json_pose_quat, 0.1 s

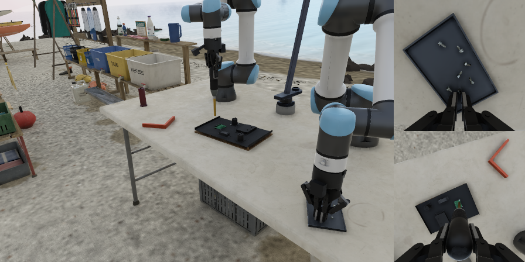R 433 -81 290, 0 0 -100, -26 -97 0, 36. L 626 585 29, 5 0 -100, -6 100 0, 7. Camera 1263 898 590, -54 -73 -41, -79 61 -6
{"right": {"position": [0.433, -0.081, 0.290], "rotation": [0.001, 0.991, -0.131, 0.001], "gripper": 0.036}, "left": {"position": [0.626, 0.585, 0.029], "rotation": [0.026, -0.032, 0.999, -0.001], "gripper": 0.007}}

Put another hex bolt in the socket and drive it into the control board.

{"right": {"position": [0.433, -0.081, 0.291], "gripper": 0.021}, "left": {"position": [0.625, 0.585, 0.027], "gripper": 0.009}}
